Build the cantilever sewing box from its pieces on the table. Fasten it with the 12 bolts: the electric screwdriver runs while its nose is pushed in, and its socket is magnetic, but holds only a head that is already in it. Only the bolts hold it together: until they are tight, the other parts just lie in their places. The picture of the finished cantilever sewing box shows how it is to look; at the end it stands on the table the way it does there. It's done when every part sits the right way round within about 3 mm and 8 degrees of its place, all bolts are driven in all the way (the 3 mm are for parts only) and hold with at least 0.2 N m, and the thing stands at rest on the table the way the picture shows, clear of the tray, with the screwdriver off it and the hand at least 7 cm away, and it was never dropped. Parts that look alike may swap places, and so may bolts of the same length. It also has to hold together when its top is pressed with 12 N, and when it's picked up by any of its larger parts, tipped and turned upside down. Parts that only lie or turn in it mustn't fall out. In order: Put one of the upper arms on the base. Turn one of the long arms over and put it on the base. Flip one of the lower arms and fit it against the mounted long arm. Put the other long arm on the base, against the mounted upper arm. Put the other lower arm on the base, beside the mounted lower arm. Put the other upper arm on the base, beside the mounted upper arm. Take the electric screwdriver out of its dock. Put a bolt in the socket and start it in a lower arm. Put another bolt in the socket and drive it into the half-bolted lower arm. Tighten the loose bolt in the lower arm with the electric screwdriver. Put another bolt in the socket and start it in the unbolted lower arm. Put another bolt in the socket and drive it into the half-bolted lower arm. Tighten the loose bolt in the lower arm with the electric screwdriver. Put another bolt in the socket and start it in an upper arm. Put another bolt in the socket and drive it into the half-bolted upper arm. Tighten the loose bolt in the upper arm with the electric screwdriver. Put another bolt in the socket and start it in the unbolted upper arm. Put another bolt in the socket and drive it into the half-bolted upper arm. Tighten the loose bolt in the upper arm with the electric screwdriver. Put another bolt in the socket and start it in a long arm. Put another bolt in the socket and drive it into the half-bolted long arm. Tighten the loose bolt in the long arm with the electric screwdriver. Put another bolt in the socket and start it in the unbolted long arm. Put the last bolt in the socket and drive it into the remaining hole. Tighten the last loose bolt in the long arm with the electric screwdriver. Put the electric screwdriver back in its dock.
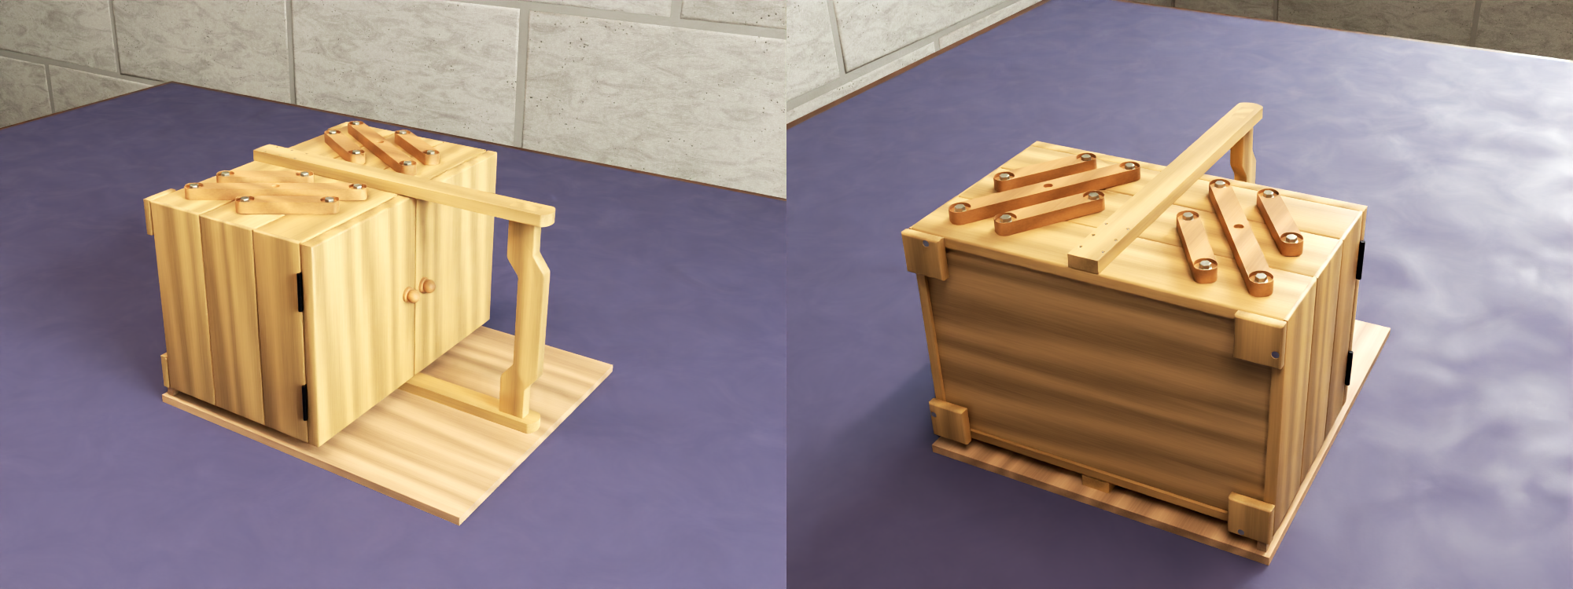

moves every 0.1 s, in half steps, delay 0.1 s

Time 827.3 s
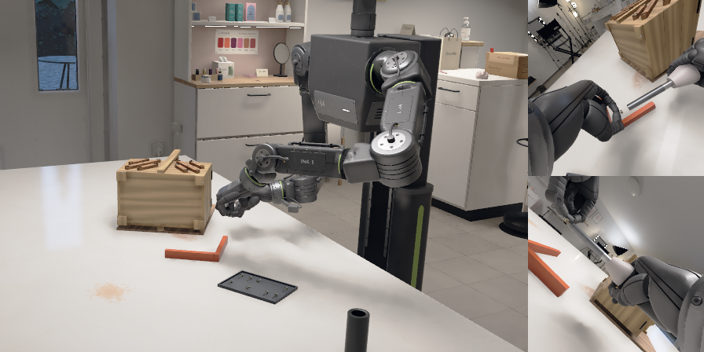C515 R482642676430571495430430487000t514540601i518546604m504529598r489539603l477538590e543624757 L484636643503598522599500487000t514465590i516455591m506463553r491464547l481465543e570582592

hold
hold
Rl499499500
Rm500499499
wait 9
Rl500498499
hold
hold
hold
hold
hold
Rl499499500
hold
R500496500
R499496493
R497496489
R497496489
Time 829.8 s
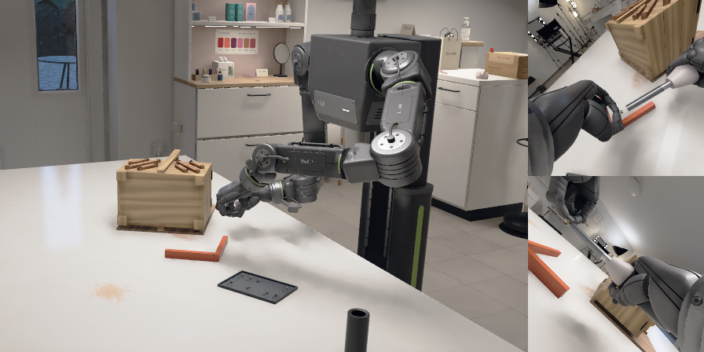C515 R482642675430571495430430487000t514541601i518546604m504529598r489539603l477539590e543624756 L484636643503598522599500487000t514465590i516455591m506463553r491464547l481465543e570582592

R499496490
R500496492
R500498494
R500498494
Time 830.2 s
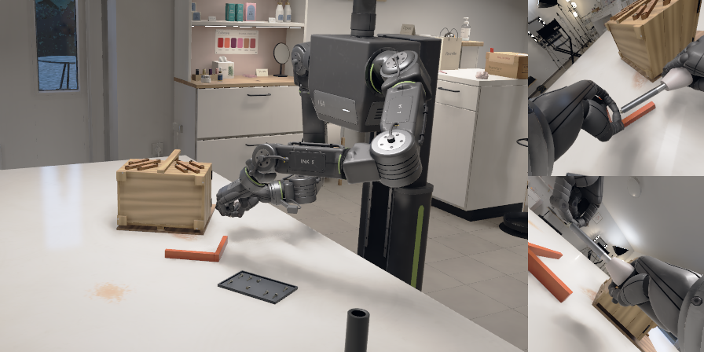C515 R481642674430571495430430487000t514541601i518546604m504529598r489539603l477539590e543624754 L484636643503598522599500487000t514465590i516455591m506463553r491464547l481465543e570582592

R499498493 Lt503485491
R499496490
R500496489 Li504517485
R502496493
